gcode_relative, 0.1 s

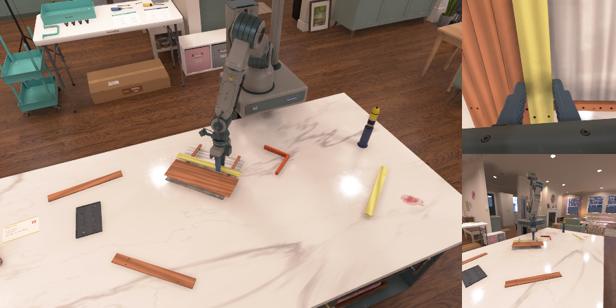R 355 -308 61, 11 -10 -99, -70 70 -15, 31. Base. Camera 1232 -590 1047, -66 25 -70, 37 93 -1

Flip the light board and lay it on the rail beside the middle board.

G91 G1 X-0.1 Y-0.2 Z-0.8 A0.0 B0.0 C0.0 S26.6
